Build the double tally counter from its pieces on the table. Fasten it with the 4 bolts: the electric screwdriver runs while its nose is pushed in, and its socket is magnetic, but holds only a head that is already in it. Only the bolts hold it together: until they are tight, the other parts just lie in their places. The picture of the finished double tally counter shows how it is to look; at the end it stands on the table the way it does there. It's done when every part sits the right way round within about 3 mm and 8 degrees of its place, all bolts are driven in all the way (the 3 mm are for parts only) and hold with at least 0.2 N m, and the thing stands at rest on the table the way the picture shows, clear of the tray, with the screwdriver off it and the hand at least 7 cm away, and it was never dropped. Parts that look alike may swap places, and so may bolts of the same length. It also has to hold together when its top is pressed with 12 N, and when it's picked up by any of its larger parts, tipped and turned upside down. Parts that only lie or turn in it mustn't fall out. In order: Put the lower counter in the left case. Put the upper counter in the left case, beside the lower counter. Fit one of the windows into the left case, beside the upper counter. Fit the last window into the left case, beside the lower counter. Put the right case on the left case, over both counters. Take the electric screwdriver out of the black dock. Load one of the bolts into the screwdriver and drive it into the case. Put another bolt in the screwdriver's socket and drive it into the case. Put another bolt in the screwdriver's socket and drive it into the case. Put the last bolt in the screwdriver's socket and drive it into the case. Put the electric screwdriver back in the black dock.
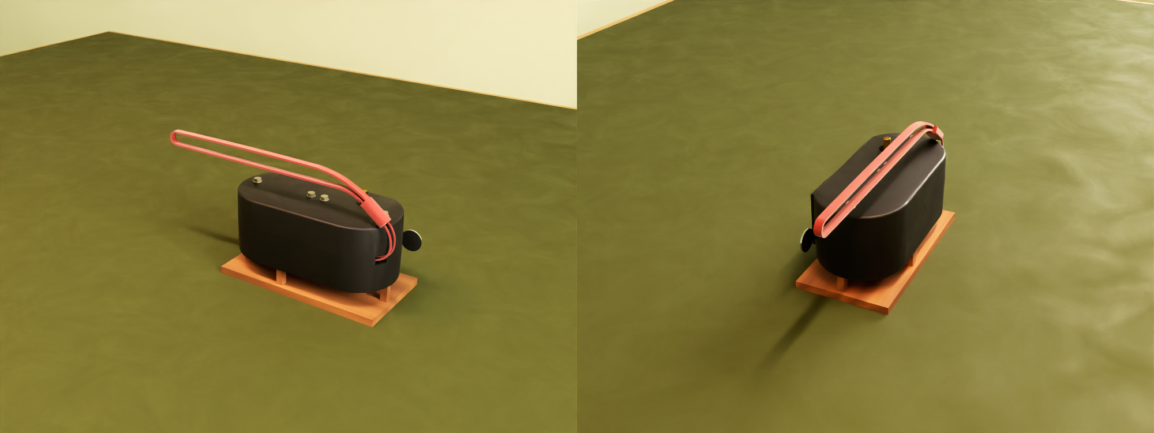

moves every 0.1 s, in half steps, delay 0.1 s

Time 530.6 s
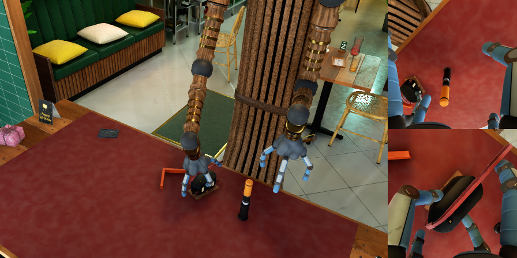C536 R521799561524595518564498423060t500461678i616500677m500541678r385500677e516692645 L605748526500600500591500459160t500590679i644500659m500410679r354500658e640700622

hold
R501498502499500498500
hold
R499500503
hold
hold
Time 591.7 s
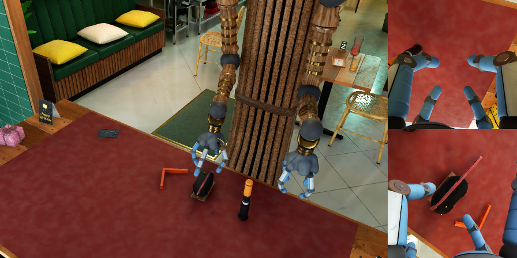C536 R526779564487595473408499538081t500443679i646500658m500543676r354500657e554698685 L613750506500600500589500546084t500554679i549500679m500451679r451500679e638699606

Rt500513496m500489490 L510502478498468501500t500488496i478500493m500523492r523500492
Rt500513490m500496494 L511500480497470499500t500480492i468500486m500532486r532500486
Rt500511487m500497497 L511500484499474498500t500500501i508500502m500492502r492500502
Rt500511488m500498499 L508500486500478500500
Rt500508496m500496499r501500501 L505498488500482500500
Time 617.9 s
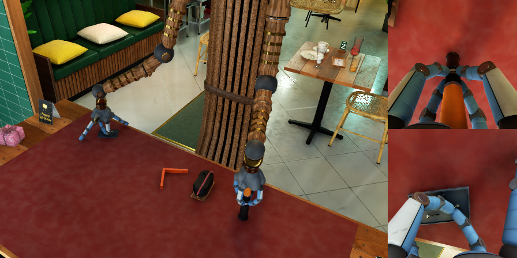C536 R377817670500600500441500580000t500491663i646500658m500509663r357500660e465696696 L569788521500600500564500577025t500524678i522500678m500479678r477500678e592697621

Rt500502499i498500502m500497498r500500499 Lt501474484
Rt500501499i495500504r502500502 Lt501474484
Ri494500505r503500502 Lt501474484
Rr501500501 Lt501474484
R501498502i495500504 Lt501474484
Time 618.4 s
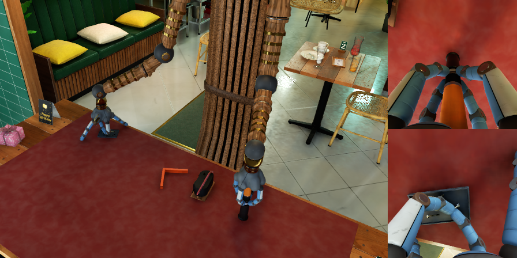C536 R377817670500600500441500580000t500492662i641500662m500508662r362500665e465696696 L569788521500600500564500577025t500524678i522500678m500479678r477500678e592697621

R501492502 Lt501474484
R502484499m500499500 Lt501474484
R503476501r499500499 Lt501474484
R504476502r499500499 Lt501474484m500539471
R503482501i500500499m500499499 Lt501474484
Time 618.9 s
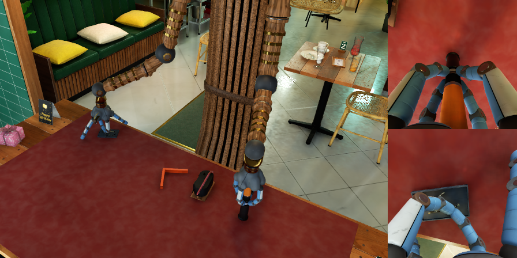C536 R377813670500600500441500580000t500493662i636500666m500508662r362500664e467697696 L569788521500600500564500577025t500524678i522500678m500479678r477500678e592697621

R500488500i501500499r497500498 Lt501474484
Ri500500499 Lt501474484
Lt501474484
Lt501474484
Ri501500500 Lt501474484
Lt501474484
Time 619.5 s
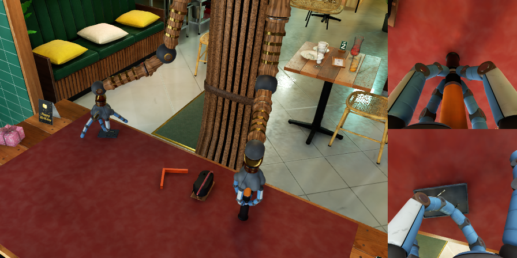C536 R377812670500600500441500580000t500493662i636500665m500508662r360500663e468697697 L569788521500600500564500577025t500524678i522500678m500479678r477500678e592697621

Lt501474484r535501477
Lt501474484
Lt501474484
Lt501474484
Lt501474484i470498482
Lt501474484
Lt501474483m499540470
Lt501474483
Lt501474483
Lt501474483
Lt501474483
Lt501474483
Lt501474484r534502477
Lt501474484
Lt501474484
Lt501474484
Lt501474484
Lt501474484
Lt501474484
Lt501474484
Lt501474484i471498482
Lt501474484
Lt501474484
Lt501474484
Lt501474484
Lt501474484
Lt501474484
Lt501474484
Lt501474484
Lt501474484
R503496501 L501496502t501474484
R503488501500498500500 L502492503t501474484
R505478497498496501500 L502484503t501474484
R515470482494490501500 L504476502t501474484
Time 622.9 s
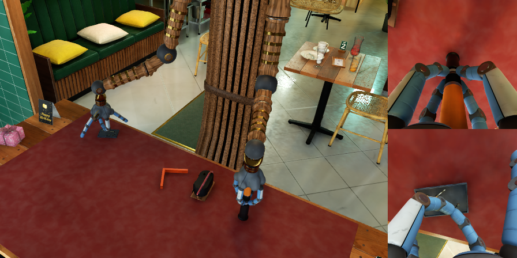C536 R377810670500600500440500580000t500493662i637500665m500508662r360500663e468697697 L569787521500600500564500577025t500524678i522500678m500479678r477500678e592698621

R525468464489480502500 L504466502t501474483
R539472449483468503500 L501458502t501474483
R552478439478460502500 L499450503t501474483
R552476434476456503500 L501436502t501474483
R547474430474456504500 L501424502t501474483
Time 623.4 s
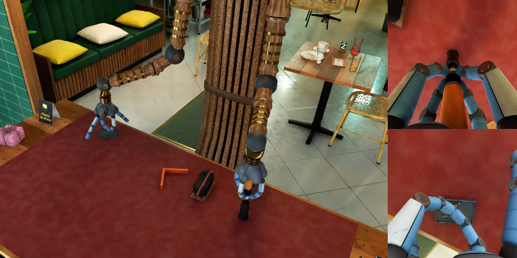C536 R386802657500599486421508560000t500493662i637500665m500508662r360500663e479699699 L569776521500600499564500577025t500524678i522500678m500479678r477500678e593698623

R549478426474456504500 L499428503t501474483m499540469
R552480423474456504500 L499442503t502474483
R551478425473456502500 L501458502t502474483
R550476428473456502500 L500472500501500502500t502474483
R556476429474456504500 L493484504502500503500t502474483
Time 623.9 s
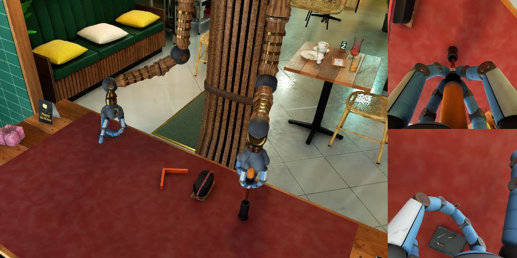C536 R400796635507593464403514519000t500493662i637500665m500508662r360500663e486700701 L569761522500600499564500577025t500524678i522500678m500479678r477500678e593698624

R556474427474456504500 L483490510501502506500t502474483
R554474423473456502500 L467488519502506511500t502474483
R551474421473456502500 L449482528501508518500t502474483
R546476421474456504500 L430480535500510523500t502474483
R543478421474454504500 L419480539502512527500t502474483
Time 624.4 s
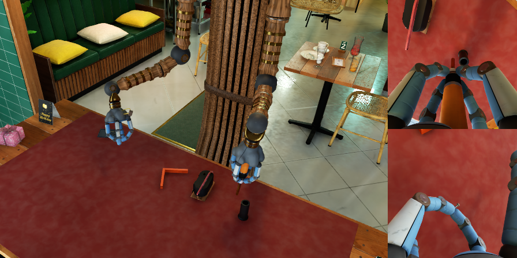C536 R415789613522583449404510475000t500493662i637500665m500508662r360500663e487700701 L559758526489599501567507574025t500524678i522500678m500479678r477500678e593698625

R546478421473454502500 L413478542503512528500t502474483
R549474422475456501500 L412476543502512531500t502474483
R549472422476456503500 L413476545502512531500t502474483
R548472425474456504500 L416478546502512531500t502474483
R550474428474458504500e449488465 L417478547502514531500t502474483
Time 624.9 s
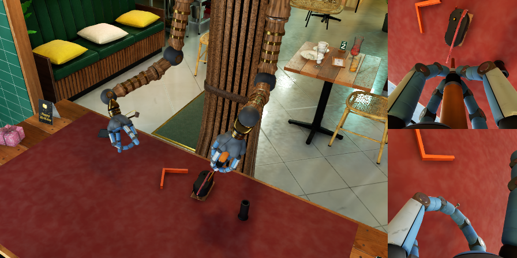C536 R429782591542572445423496436000t500493662i637500665m500508662r360500663e477698694 L534752538463593505571524566025t500524678i522500678m500479678r477500678e593699632

R549476434478462502500 L416480550502514531500t502474483
R538482447482468501500 L414480547502512531500t502474483
R529488459487476501500 L413478545502512534500t502474483
R518492475491484501500 L415476548502512534500t502474483
R512494486494490501500 L419476551502512531500t502474483
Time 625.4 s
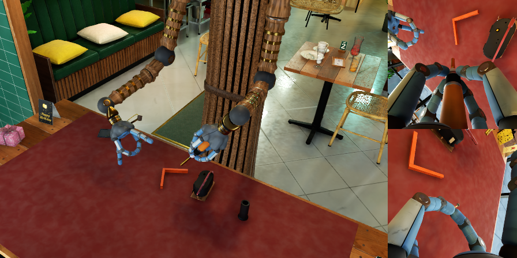C536 R440777576557564448446482418000t500493662i637500665m500508662r360500663e467695685 L509746550440579513569544558025t500524678i522500678m500479678r477500678e593699637

R509494492496494500500 L419478548501512530500t502474483
R507496496 L424482541500512528500t502474483
R505498497497498499500 L437494531501508521500t502474483
L455506518501504513500t502474483
R503498498 L471508510t502474483
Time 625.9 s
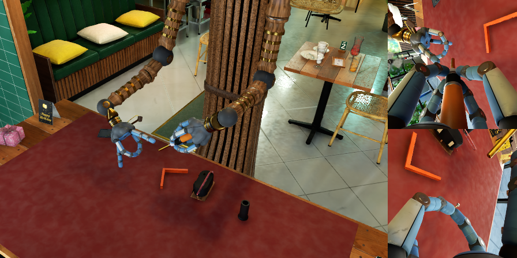C536 R442777574559562449450479416000t500493662i637500665m500508662r360500663e465694683 L488743561425563520563558552025t500524678i522500678m500479678r477500678e593700638

R503498498 L484506508t502474483
L494504506501500502500t502474483
L499504503t502474483
L498502501t502474483
L498502501t502474483
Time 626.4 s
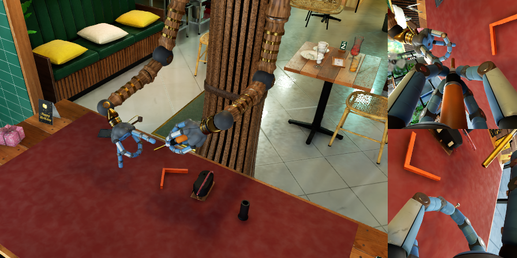C536 R442777573559562449450479416000t500493662i637500665m500508662r360500663e465694682 L484745562424561521562559552025t500524678i522500678m500479678r477500678e592699637

Lt502474483i472498483
L501498502t502474483
Lt502474483
Lt502474483
Lt502474483
Lt502474483
Lt502474483
